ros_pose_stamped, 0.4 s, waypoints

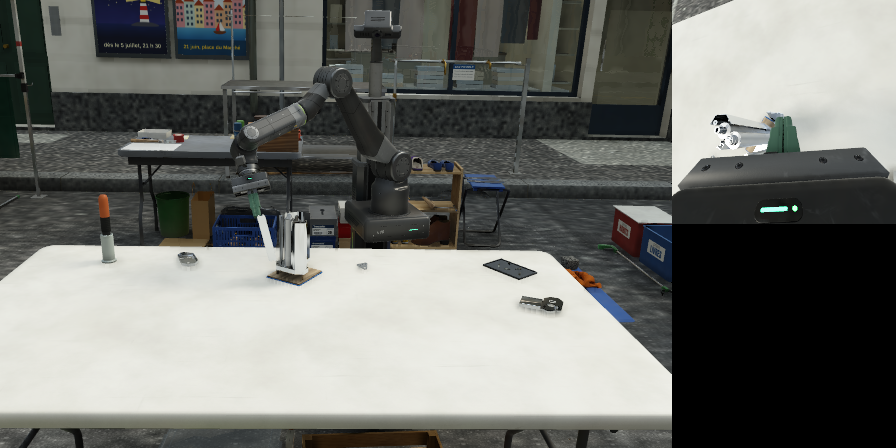R 419 -560 973, 61 9 -78, -16 -96 -23, 0. Base. Camera 2185 -789 1518, -92 25 -31, 25 97 2
pose: {position: {x: 0.4185, y: -0.5605, z: 0.9729}, orientation: {x: -0.938, y: 0.113, z: -0.317, w: 0.084}}
gripper: {position: 0.0000}
base: {forward: 0.0000, left: 0.0000, turn_left: 0.000}

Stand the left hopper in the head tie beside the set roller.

pose: {position: {x: 0.4119, y: -0.5330, z: 0.9619}, orientation: {x: -0.935, y: 0.124, z: -0.321, w: 0.088}}
base: {forward: 0.0002, left: 0.0002, turn_left: 0.000}
